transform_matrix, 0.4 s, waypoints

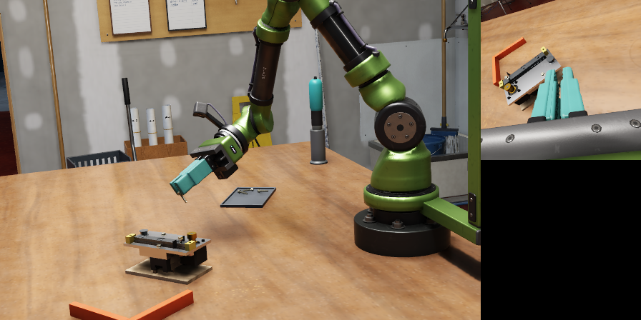R 372 -145 117, 81 40 -43, 34 -91 -22, 8. Camera 561 1185 455, -22 -95 -22, -97 24 -7
matrix: 0.481 0.336 0.810 0.372 -0.038 -0.915 0.403 -0.145 0.876 -0.224 -0.427 0.117; gripper: 0.008

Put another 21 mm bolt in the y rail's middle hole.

matrix: 0.125 0.634 0.763 0.403 0.013 -0.770 0.638 -0.065 0.992 -0.070 -0.105 0.118; gripper: 0.000
